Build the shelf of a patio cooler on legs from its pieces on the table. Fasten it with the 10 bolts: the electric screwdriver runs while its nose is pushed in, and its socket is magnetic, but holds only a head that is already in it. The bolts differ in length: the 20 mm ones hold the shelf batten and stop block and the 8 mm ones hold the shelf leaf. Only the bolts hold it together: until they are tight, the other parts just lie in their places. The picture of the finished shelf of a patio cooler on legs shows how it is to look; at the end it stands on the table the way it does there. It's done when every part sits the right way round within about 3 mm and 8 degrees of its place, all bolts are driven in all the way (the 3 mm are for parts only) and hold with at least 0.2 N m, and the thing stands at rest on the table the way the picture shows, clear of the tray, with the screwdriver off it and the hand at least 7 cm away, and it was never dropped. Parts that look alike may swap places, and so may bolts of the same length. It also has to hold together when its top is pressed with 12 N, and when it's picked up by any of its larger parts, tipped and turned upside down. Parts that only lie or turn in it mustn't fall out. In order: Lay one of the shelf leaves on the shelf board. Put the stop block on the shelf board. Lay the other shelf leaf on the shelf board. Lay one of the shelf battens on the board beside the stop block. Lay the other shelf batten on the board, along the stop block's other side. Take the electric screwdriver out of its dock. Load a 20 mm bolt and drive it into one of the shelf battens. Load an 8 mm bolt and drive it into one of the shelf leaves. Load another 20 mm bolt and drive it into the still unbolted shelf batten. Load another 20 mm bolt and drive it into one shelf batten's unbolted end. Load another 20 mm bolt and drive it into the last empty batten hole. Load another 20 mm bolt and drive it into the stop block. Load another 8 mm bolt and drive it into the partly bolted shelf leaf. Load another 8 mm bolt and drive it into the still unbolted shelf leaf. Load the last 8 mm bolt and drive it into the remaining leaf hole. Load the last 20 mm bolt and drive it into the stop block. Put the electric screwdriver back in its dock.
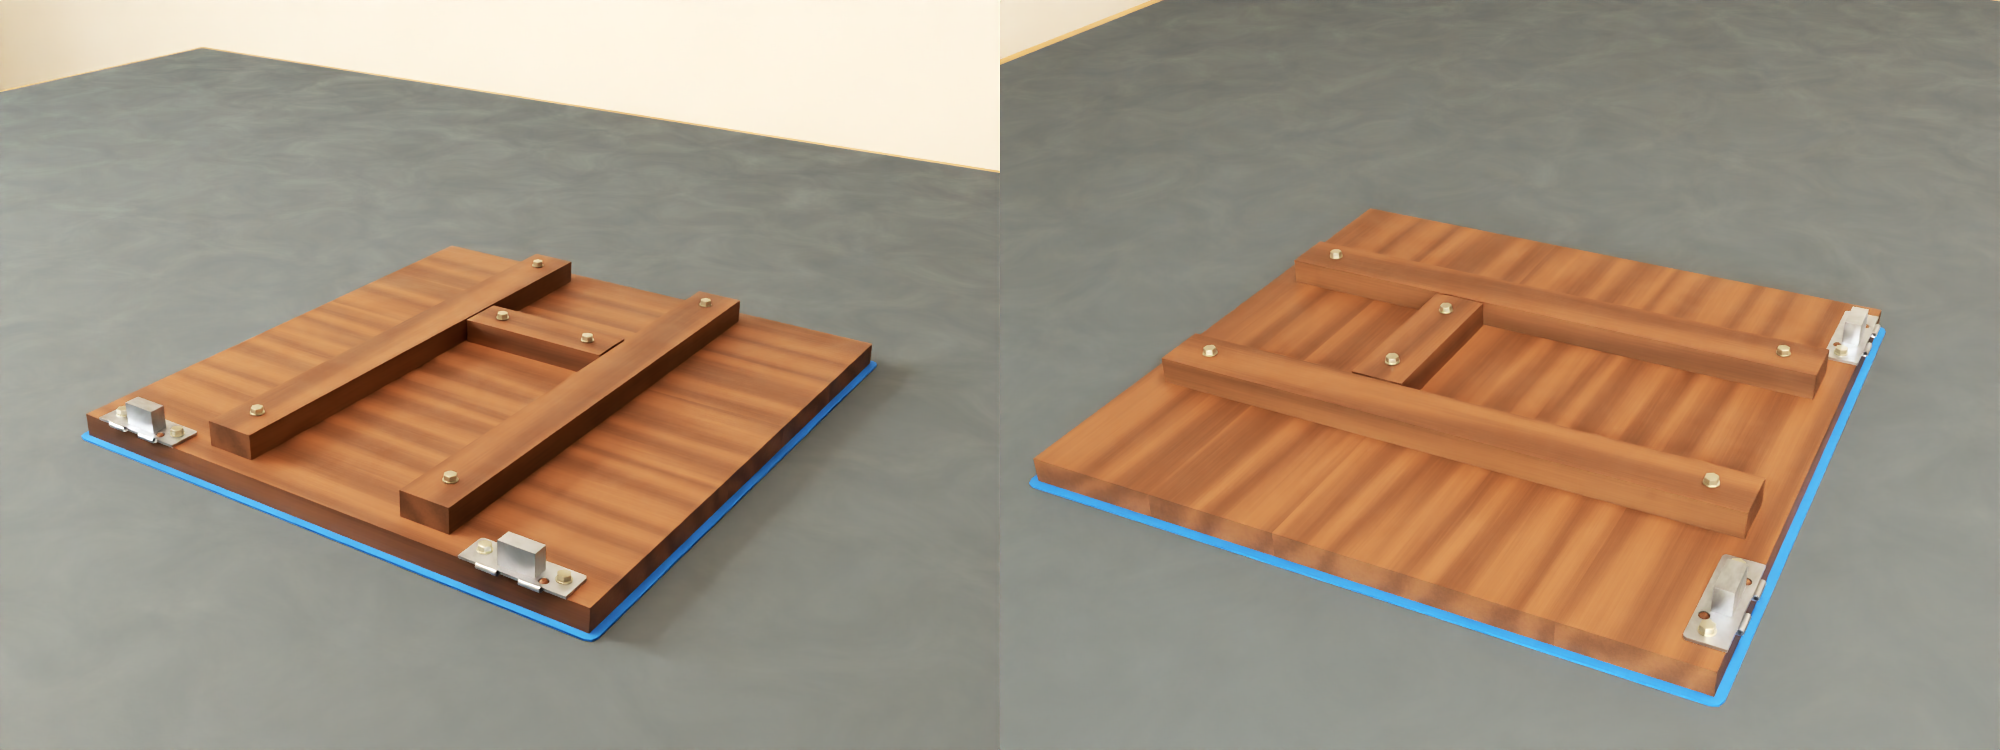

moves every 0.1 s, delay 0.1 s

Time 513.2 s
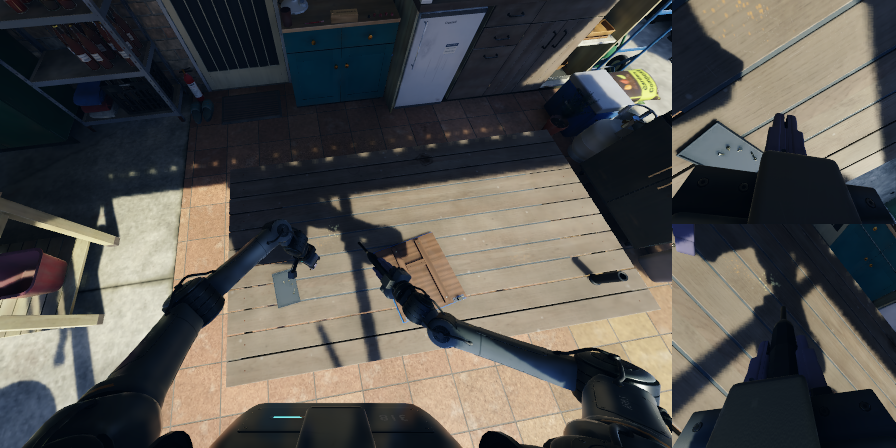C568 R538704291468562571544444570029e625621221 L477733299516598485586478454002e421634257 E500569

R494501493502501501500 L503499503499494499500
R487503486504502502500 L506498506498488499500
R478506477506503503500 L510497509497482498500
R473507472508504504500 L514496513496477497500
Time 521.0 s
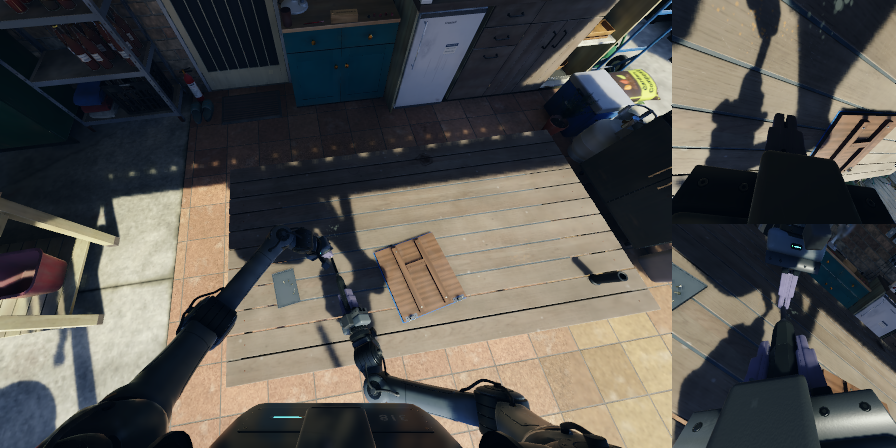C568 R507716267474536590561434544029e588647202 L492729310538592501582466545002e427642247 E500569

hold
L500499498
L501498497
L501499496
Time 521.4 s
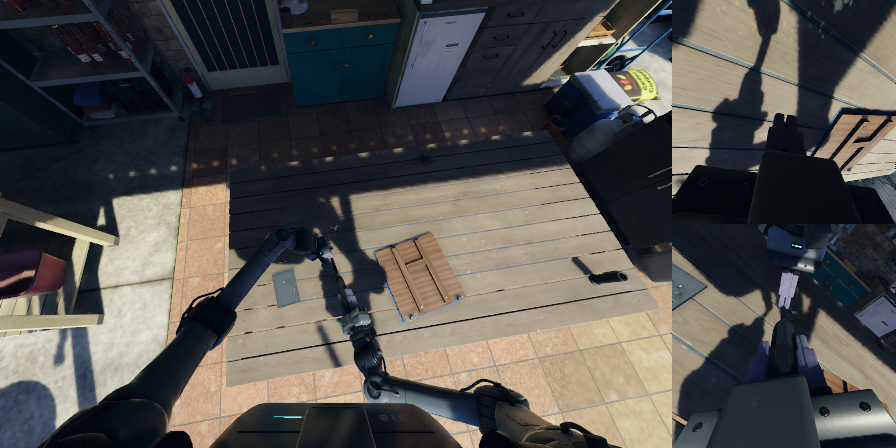C568 R507715267474535590561434544029e588647201 L492728309538592501582466545002e426642246 E500569

L502499496
L502499496
R500500502499501501500
R500500502496505511500
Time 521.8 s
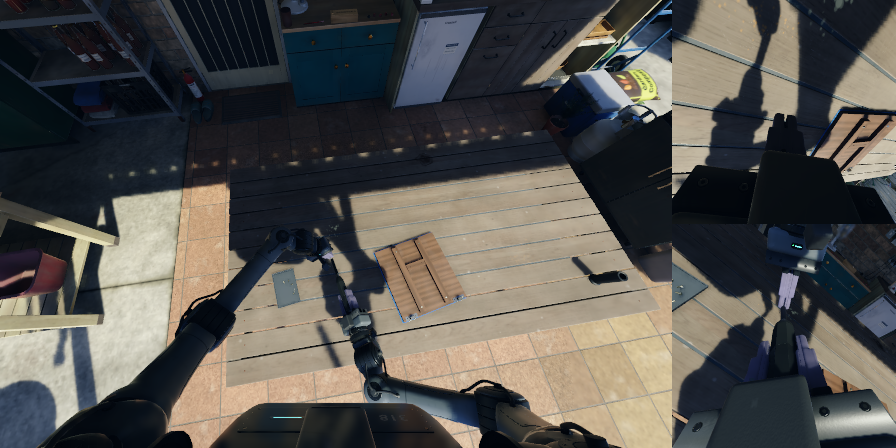C568 R507715267474535590561434544029e588647201 L493728309538593502582466546002e426642245 E500569

R500500503493509523500
R499500503489513532500
R499499502487516539500e498499491
R499500501486517543500
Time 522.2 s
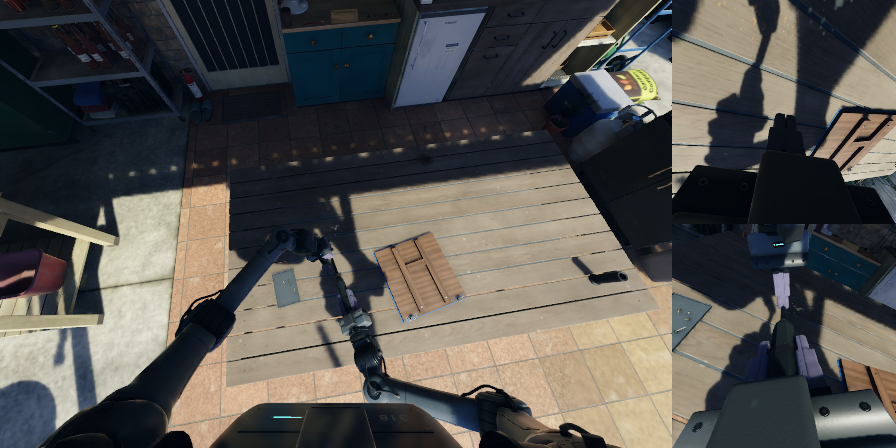C568 R506715267474537589586468539029e588646197 L493728308538592501582466546000e426642245 E500569

R500500502486517543500
R500499501486517543500 L501499499
R500499501487516542500 L500500499
R500498501489514536500
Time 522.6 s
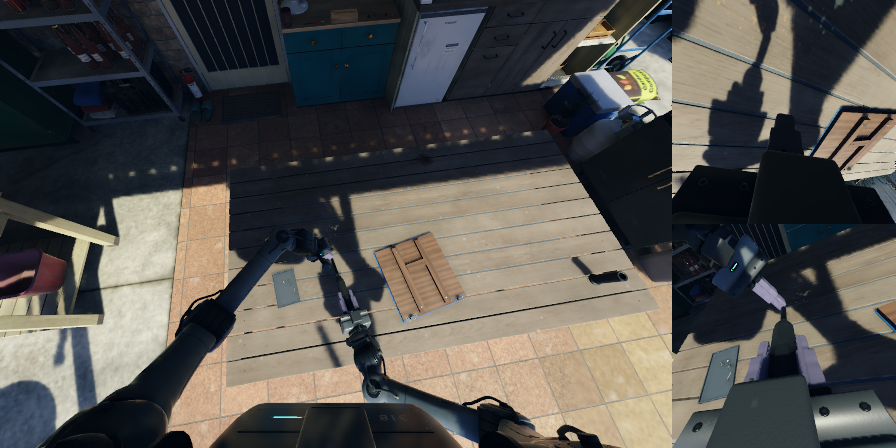C568 R505714268472539588594528518029e587646192 L493728308538592501582466546000e426642245 E500569

R500499500503497491500 L500500500
R500499500509491477500
hold
hold
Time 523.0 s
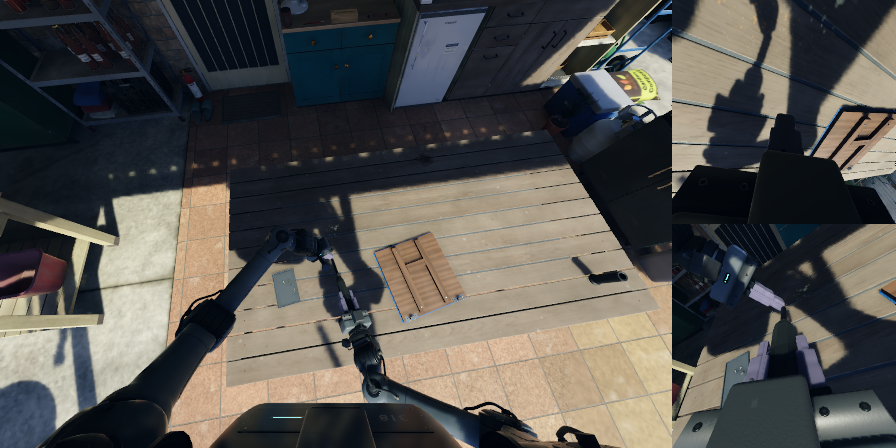C568 R505713268472539587593535514029e586645191 L493728308538592501582466545000e426642246 E500569

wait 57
L500500500500500500514
L500500500500500500510
hold
hold
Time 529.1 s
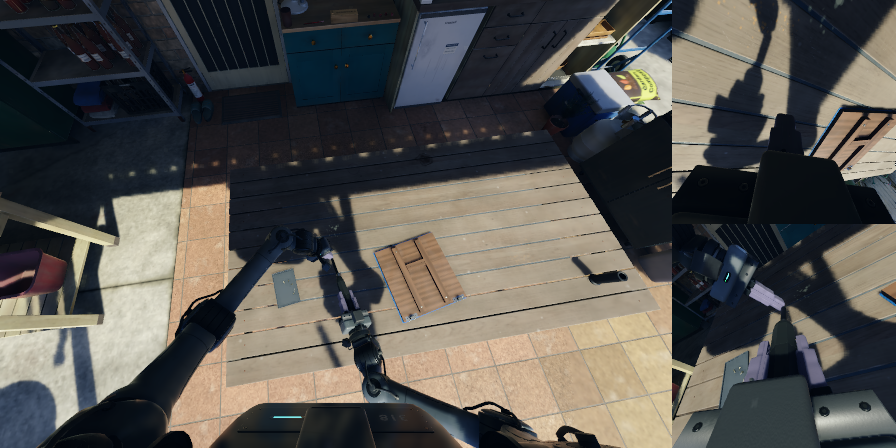C568 R505713268472539587592535514029e586646191 L493728308538592501582466545000e426642246 E500569

hold
hold
hold
hold
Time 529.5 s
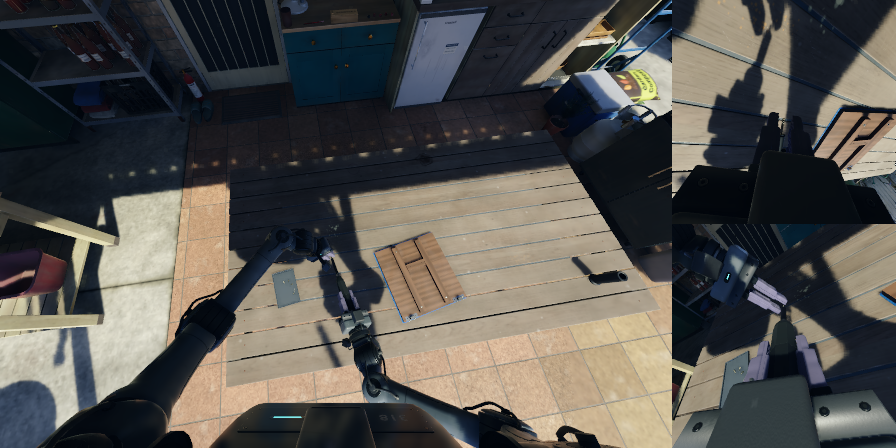C568 R505713268472539587592535514029e586646191 L493728308538592501582466545011e426642246 E500569

R501499498 L500498499500499500500
R504496492500499500500 L497493496500497501500
R510492487498498500500 L494491490500493502500
R521491495493493498500e542485510 L494497479500484503500
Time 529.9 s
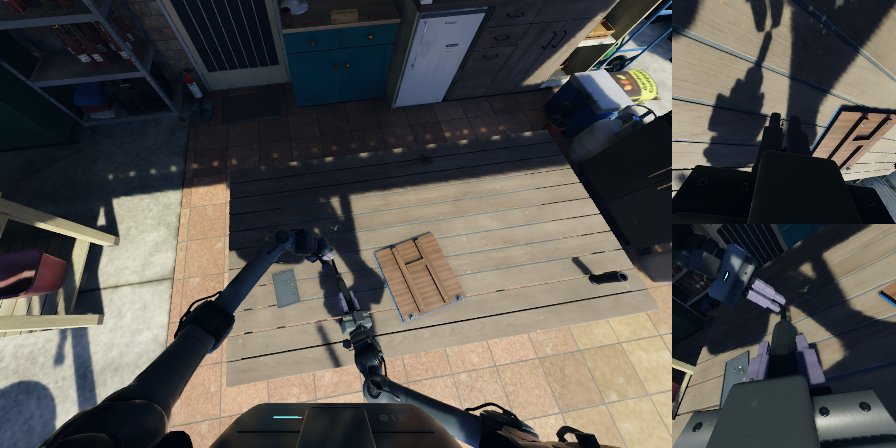C568 R506712265471540587592535515029e590644189 L492726307537593502581466548010e423643242 E500569

R530491507489487495500 L494504470499476504500
R536490517488483493500 L494506468498473505500
R536489519487483493500 L490506470498471506500
R536488519487483492500 L487507471497471506500
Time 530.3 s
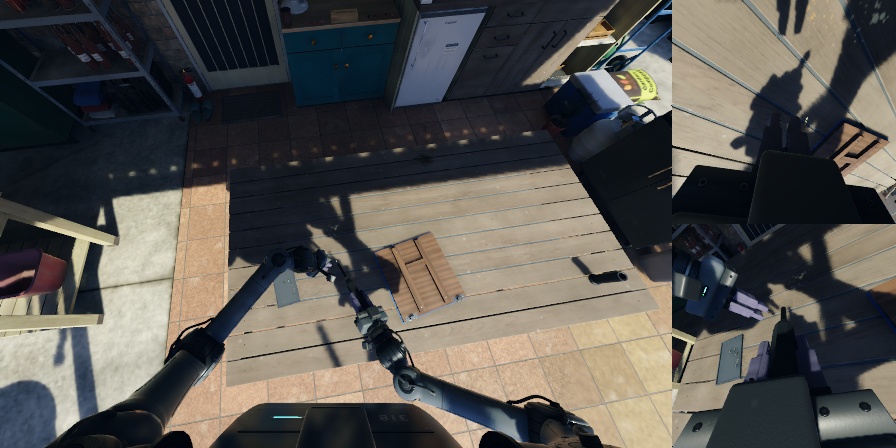C568 R520708268459557571591532527029e616631202 L488727294528595512561473575010e419648222 E500569

R536488517488483491500 L486507473496472505500e492501470
R537488517490484490500 L484507479497473504500
R536489516490485490500 L481507483497474504500
R535490515491485490500 L480507484496475503500
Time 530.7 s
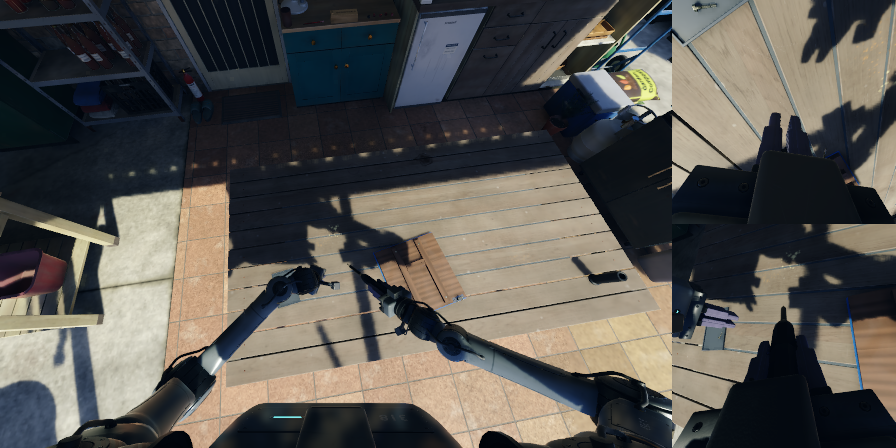C568 R536704275454575548586525544029e632613215 L481730282515598516525481595010e416648210 E500569

R536490516492485489500 L479507487495475503500
R537490516491485488500 L477506489495474503500
R540489519492484487500 L475506490495473502500
R543489521492483486500 L471507493494472501500e515501477
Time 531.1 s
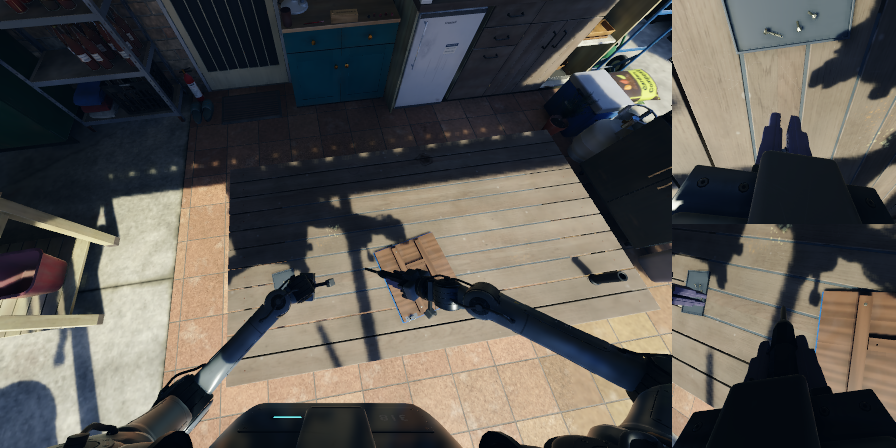C568 R552700281459588526577518561029e637603225 L472733275505599512487489598010e418648201 E500569

R545487522493483485500 L468507497494471501503e523502477
R546485523494483484500 L467507500494471501500
R545486523495483484500 L466508503494472500500
R543487523496483484500 L467510507495475500500e526503499
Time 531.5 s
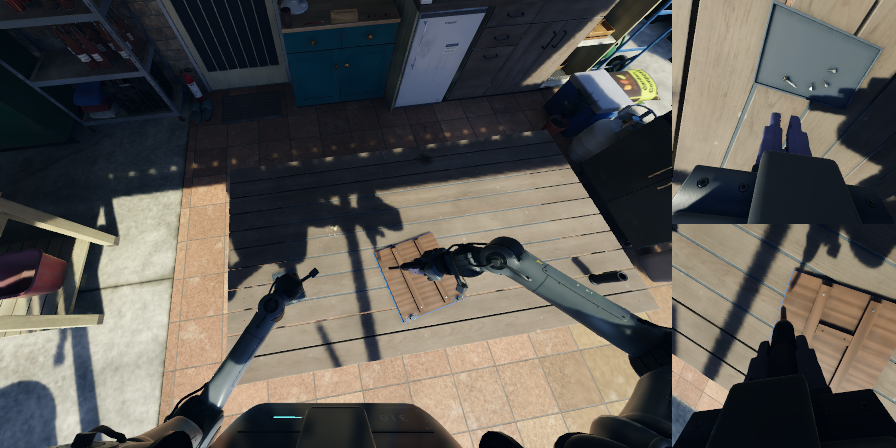C568 R572694290477597507562509578029e635599235 L458736273501600504446497584010e428649194 E500569

R541488522497483484500 L472513506496480499503
R538492520499485485500 L484515504498488499495
R532498518499487487500 L492514502499495500500
R520507511499492492500 L497508501
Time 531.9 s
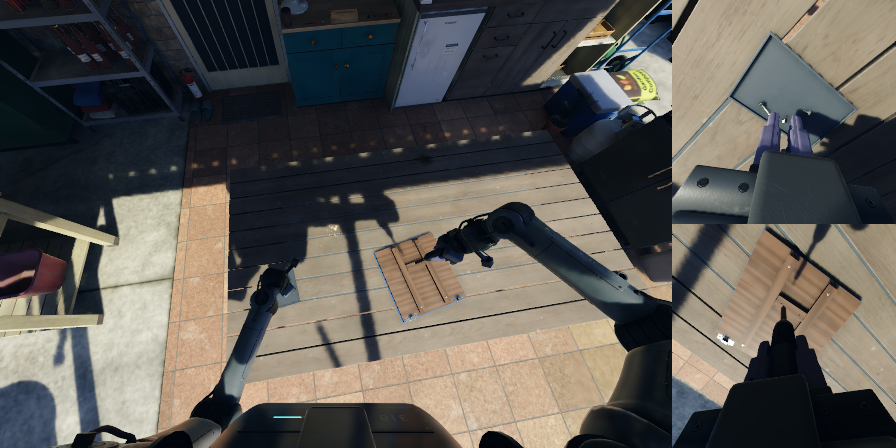C568 R588690297496600501545501589029e633598242 L449741275502600499426502568013e435650195 E500569

R508511505500497497500 L499502501500500501504
R502508501
R500502500
hold
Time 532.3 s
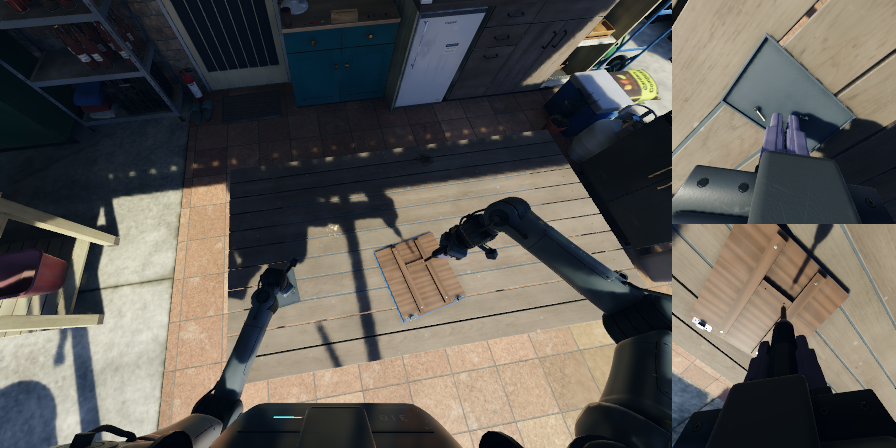C568 R594694300504600500538498592029e631600245 L448743275501600498426502567006e435650197 E500569

hold
hold
R500499501
hold
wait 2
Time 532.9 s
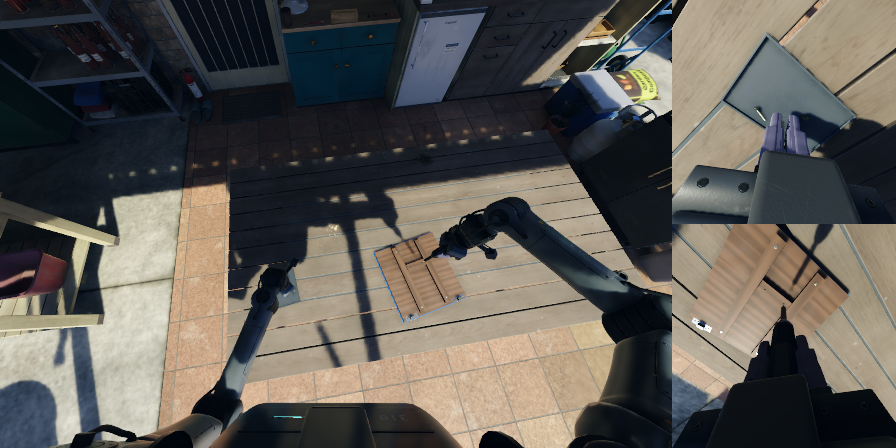C568 R594694300504600500538498592029e631600245 L448743275501600498426502567007e435650197 E500569

hold
hold
hold
hold
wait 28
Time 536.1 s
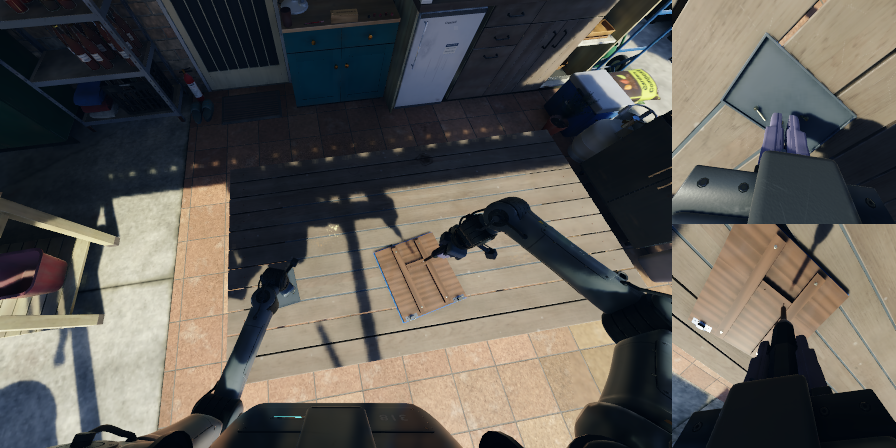C568 R594694300504600500538498592029e631600245 L448743275501600498426502567007e435650197 E500569

hold
hold
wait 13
R500502500 L500502500500503500500
R501508500 L500504501500508500500
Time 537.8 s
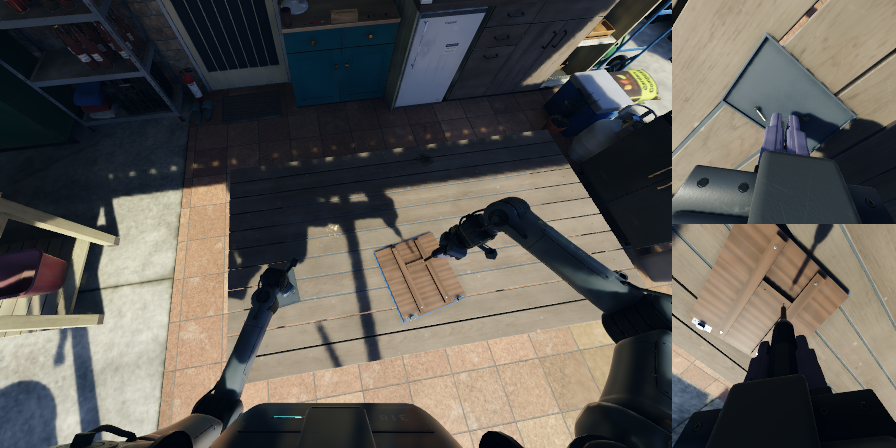C568 R594694300504600501538498592029e631600245 L448743275501600498427502568007e435650197 E500569

R501511500 L500506502500513500500
R501510500 L500508503500516499500
R501506500 L500509503500516499500
R500502500 L499509502500511500500
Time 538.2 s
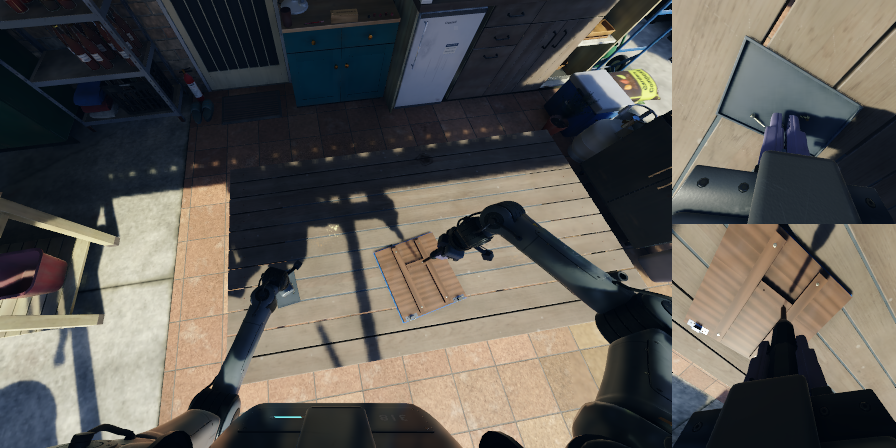C568 R594699300504600500538498592029e630602245 L448747277501600498444502583007e433651200 E500569

L499508501500506500500
hold
hold
hold
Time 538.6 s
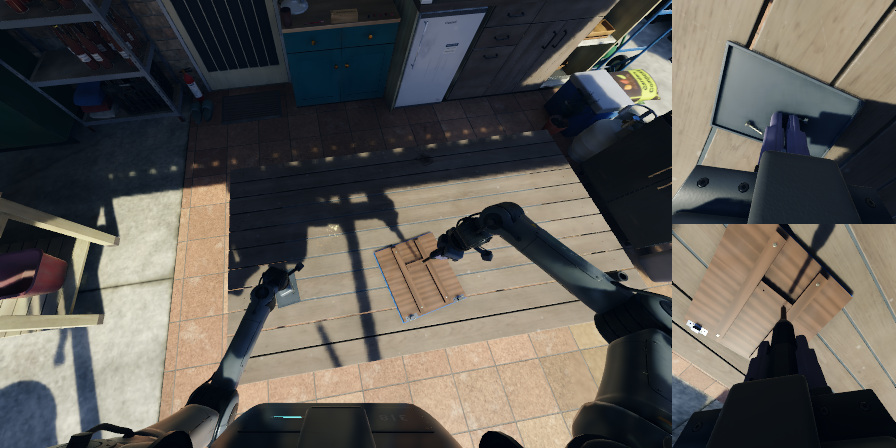C568 R594699300504600501538498592029e630602245 L447748277501600498448502586007e432651201 E500569

hold
hold
hold
hold
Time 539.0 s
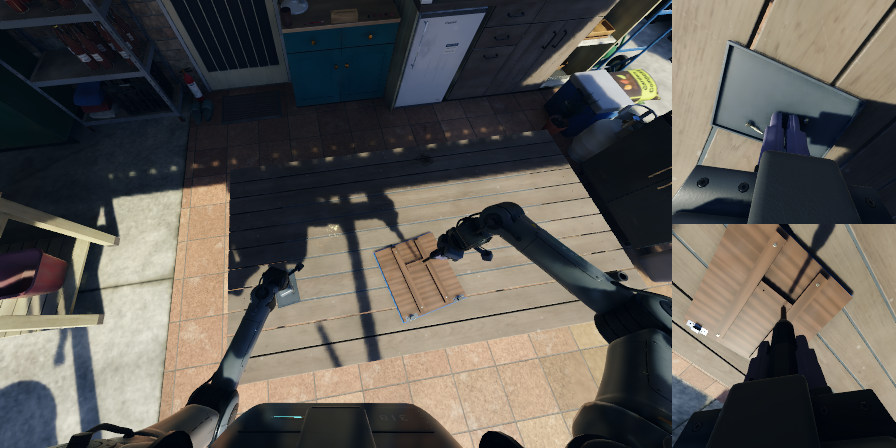C568 R594699300504600500538498592029e630602245 L447748277501600498448502586007e432651201 E500569

hold
hold
hold
hold
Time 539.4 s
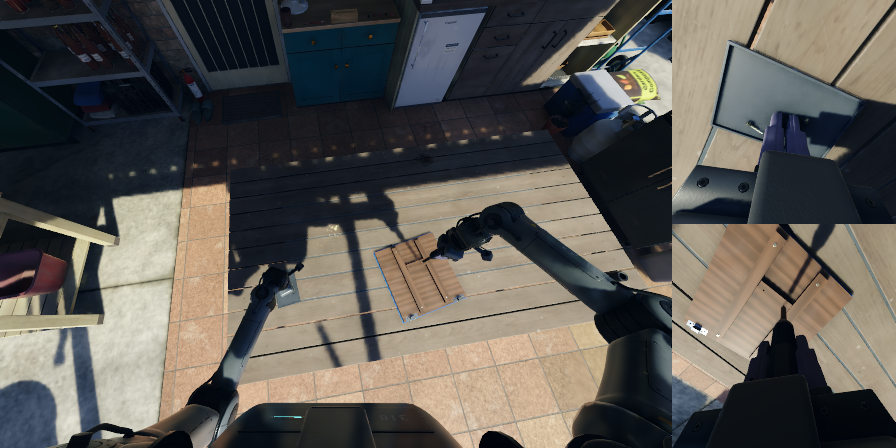C568 R594699300504600500538498592029e630602245 L448748277501600498448502586007e432651201 E500569

hold
L501501500
L501502500
L501504500500500500493
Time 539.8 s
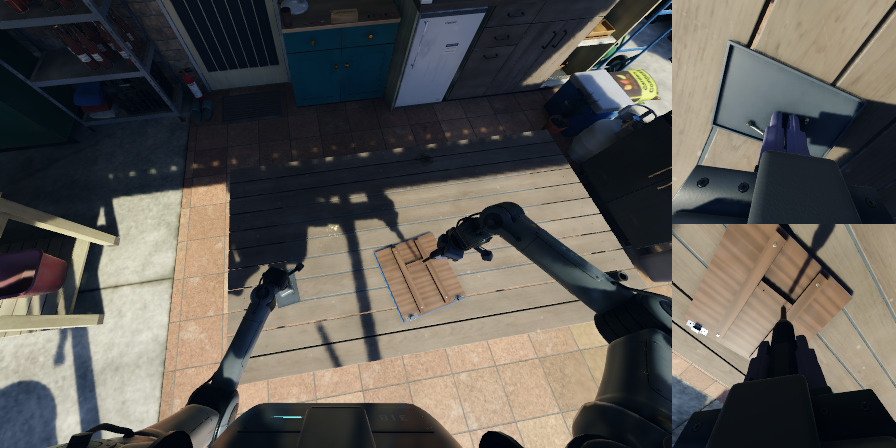C568 R594699300504600500538498592029e630602245 L448749277501600498448502586007e432651201 E500569

R500502500
R500504500
R500503500
hold
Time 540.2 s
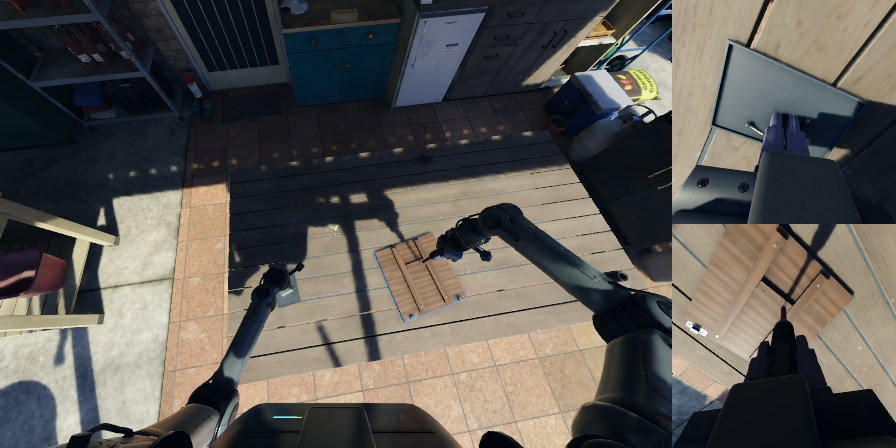C568 R594701300504600501538498592029e629603246 L448749277501600498448502586002e432651202 E500569

hold
hold
hold
hold
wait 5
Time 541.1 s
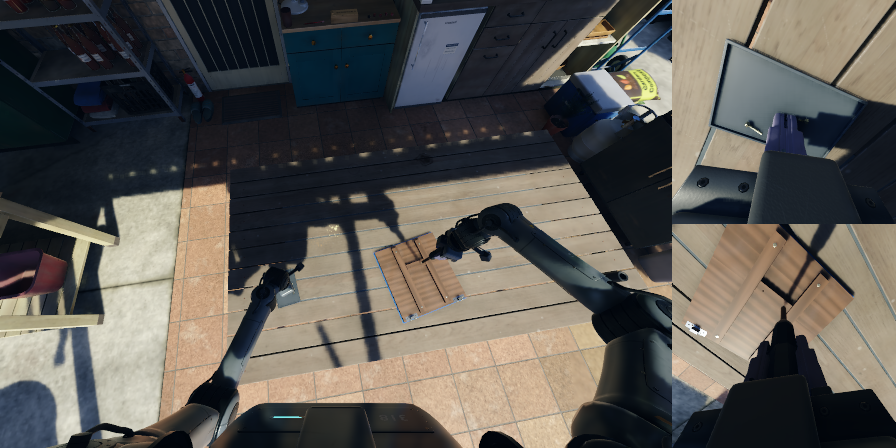C568 R594701300504600501538498592029e629603246 L448749277501600498448502586002e432651202 E500569

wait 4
R500501500
R500507500
R501512500
R501511500
R500509500
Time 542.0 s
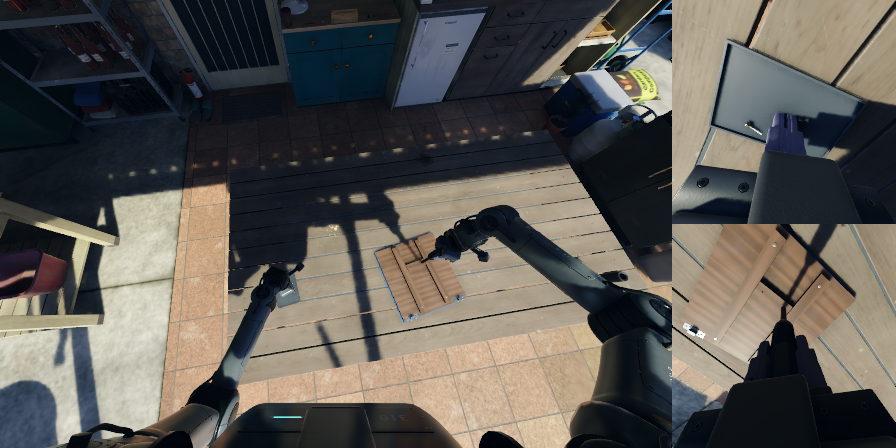C568 R594704300504600500538498592029e628604246 L448749277501600498448502585002e432651202 E500569

R500507499
R500505498
hold
hold
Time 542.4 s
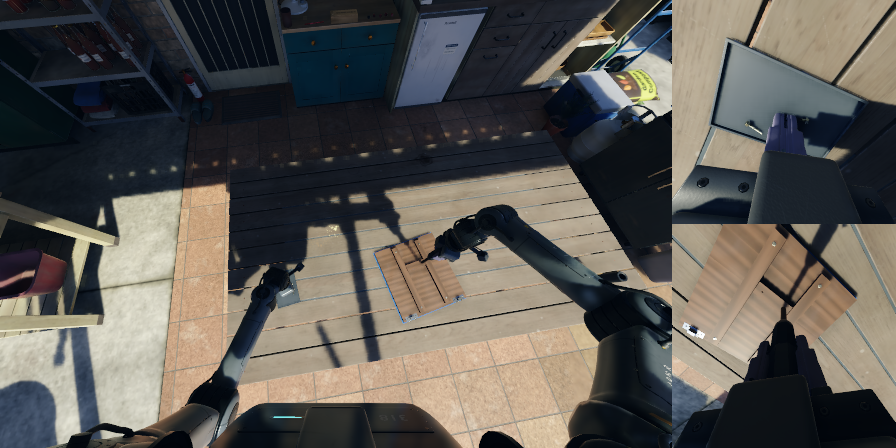C568 R594704300503600500538499592029e628604246 L448749277501600498448502586002e432651201 E500569

R500504499
hold
hold
R500504499
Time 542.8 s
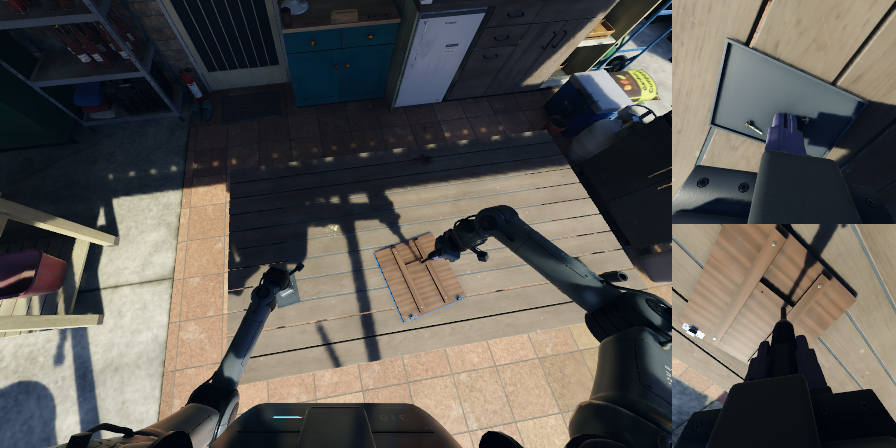C568 R594704300503600500538499592029e628604246 L448749277501600498448502586002e432651201 E500569

hold
R500505499
hold
hold
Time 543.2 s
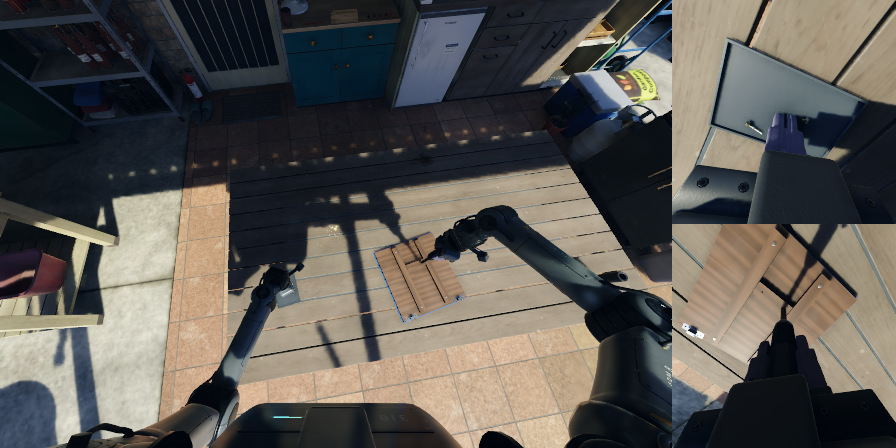C568 R594704300503600500538499592029e628605246 L448749277501600498448502586002e432651201 E500569

hold
hold
hold
hold
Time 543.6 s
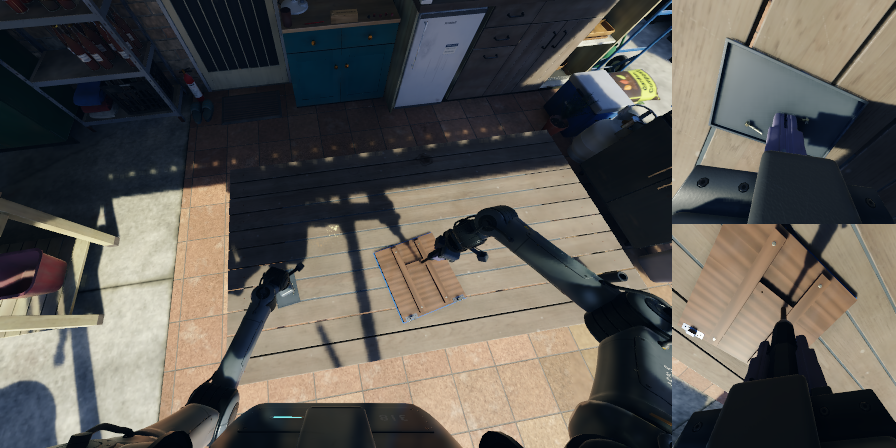C568 R594704300503600500538499592029e628605246 L448749277501600498448502586002e432651201 E500569

Re498510493
hold
hold
R500504499501500500500
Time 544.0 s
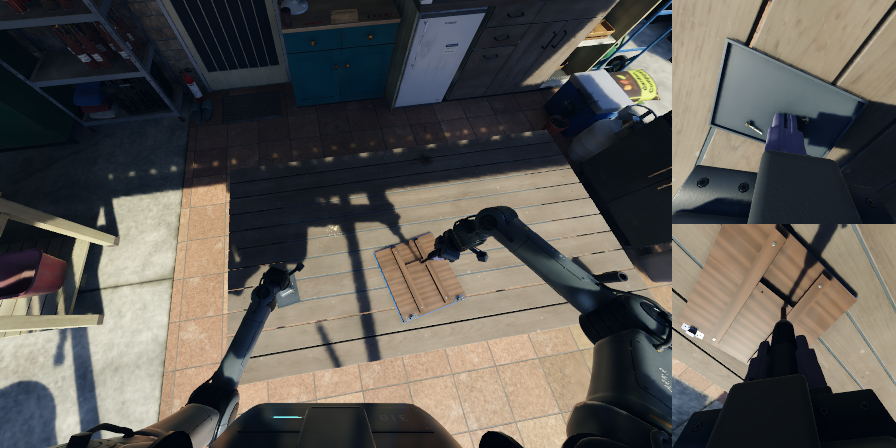C568 R594705300504600500538499592029e627607245 L448749277501600498448502586002e432651201 E500569

R500505499
hold
hold
hold
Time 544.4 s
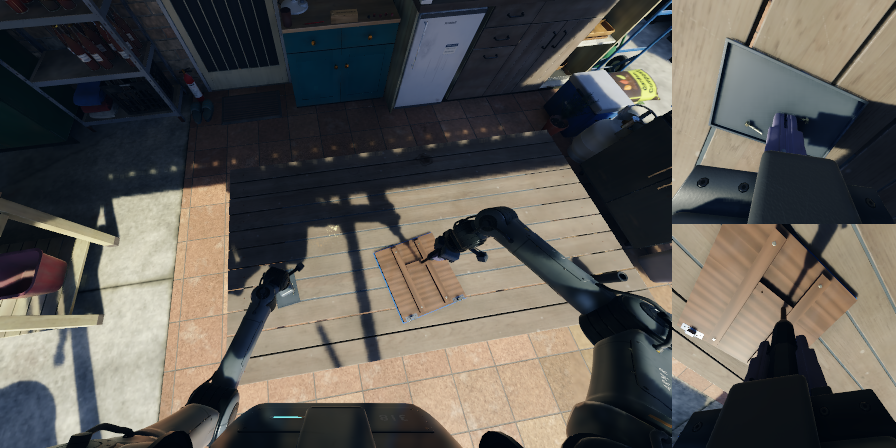C568 R594705300504600500538499593029e627607245 L448749277501600498448502586002e432651201 E500569

R500505499
hold
hold
hold
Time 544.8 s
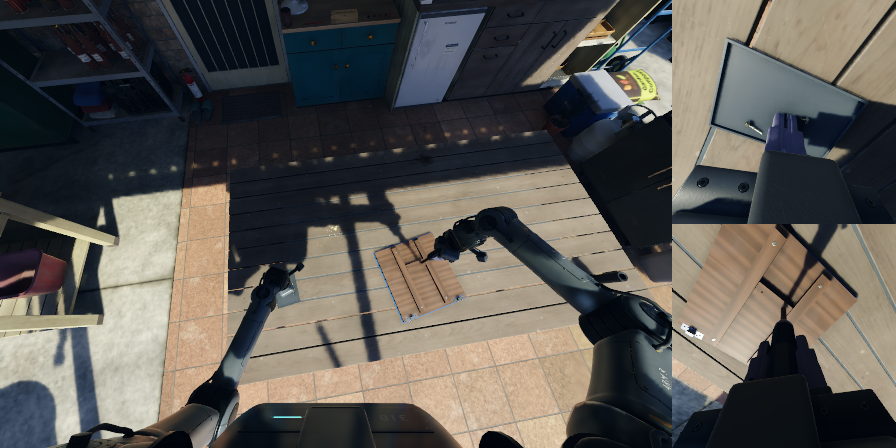C568 R594705300504600500538499592029e627607245 L448749277501600498448502586002e432651201 E500569

R500505499
hold
hold
hold
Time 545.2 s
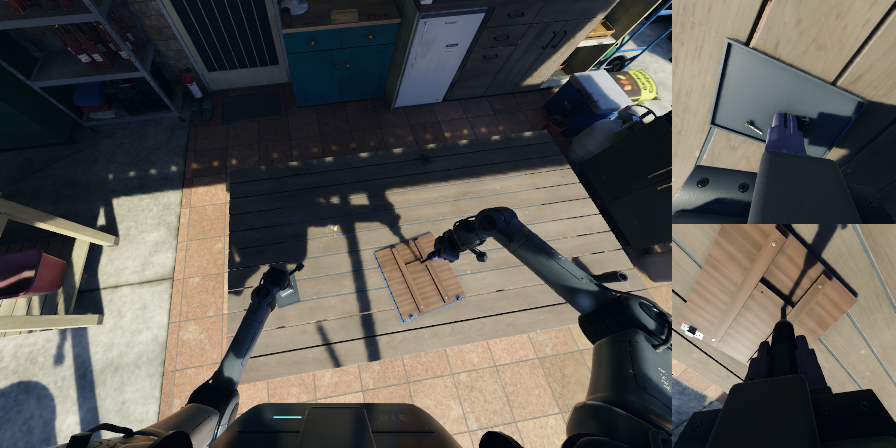C568 R594705300504600500538499592029e627607245 L448749277501600498448502586002e432651201 E500569

hold
R500505499
hold
hold
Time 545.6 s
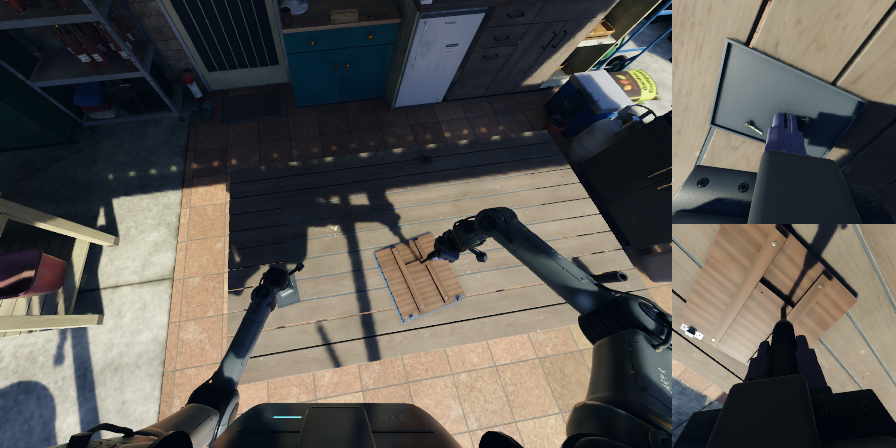C568 R594705300504600500538499592029e627607245 L448749277501600498448502586002e432651201 E500569

hold
hold
hold
hold
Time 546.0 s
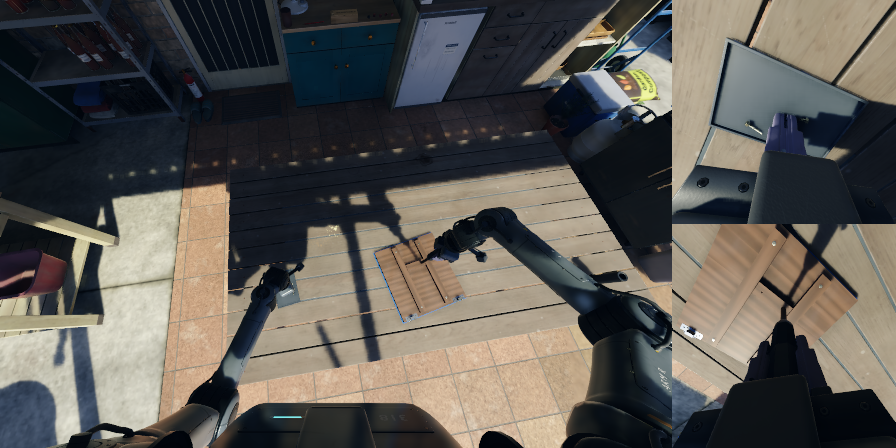C568 R594705300504600500538499592029e627607245 L448749277501600498448502586002e432651201 E500569

R500505499
hold
hold
hold
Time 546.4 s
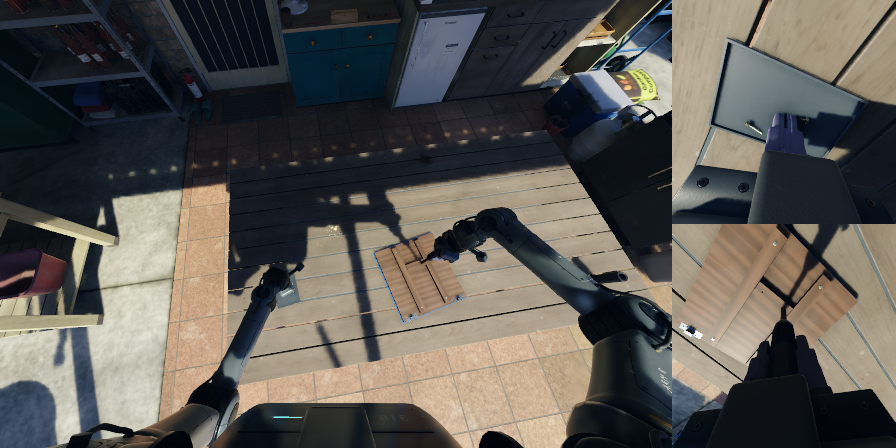C568 R594706300504600500537499593029e627607245 L448749277501600498448502586002e432651201 E500569

hold
hold
hold
hold
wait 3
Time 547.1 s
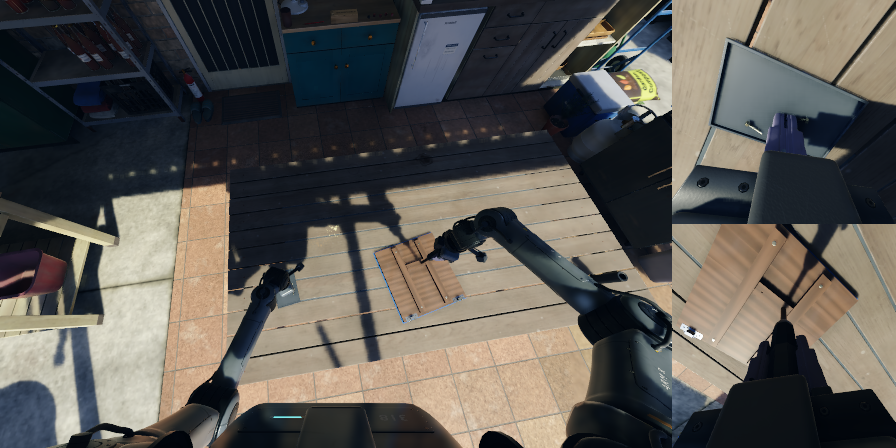C568 R594706300504600500538499593029e627607245 L448749277501600498448502586002e432651201 E500569

hold
hold
hold
hold
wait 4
